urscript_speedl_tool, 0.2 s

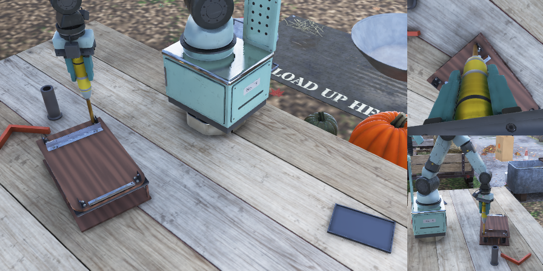R -333 633 980, 0 100 1, 100 0 6, 33. Camera 871, -1 66 75, 100 1 0

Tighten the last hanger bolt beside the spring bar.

speedl(in_tool([0.001, 0.000, -0.015, 0.00, 0.00, -0.03]), a=5)
rq_move(251)
